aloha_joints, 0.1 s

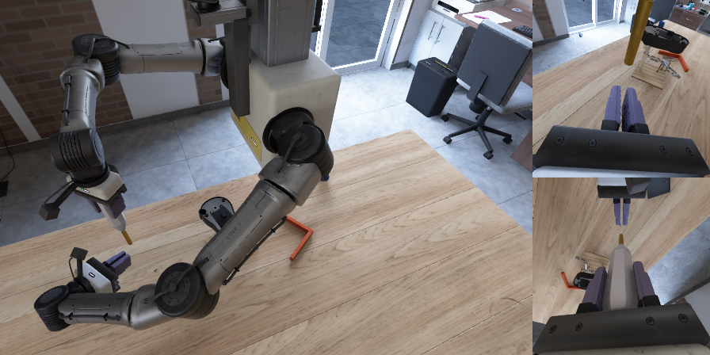R joints 103 0 -95 85 103 -87 40, 469 118 1116, -1 0 -100, 70 -72 0, 34. L joints 64 24 -83 54 141 -110 65, 499 136 921, -81 -53 -24, -55 84 0, 7. Torso joints 364. Base. Camera 337 664 1701, -29 -61 -73, -91 41 2
[1.115, 0.422, -1.454, 0.935, 2.457, -1.917, 1.140, 0.07, 1.793, -0.004, -1.653, 1.476, 1.805, -1.518, 0.692, 0.36, 0.364, 0.000, 0.000, 0.000]

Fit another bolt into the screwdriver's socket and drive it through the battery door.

[1.115, 0.422, -1.455, 0.935, 2.456, -1.916, 1.140, 0.09, 1.795, -0.003, -1.652, 1.476, 1.806, -1.519, 0.691, 0.00, 0.364, 0.000, 0.000, 0.000]
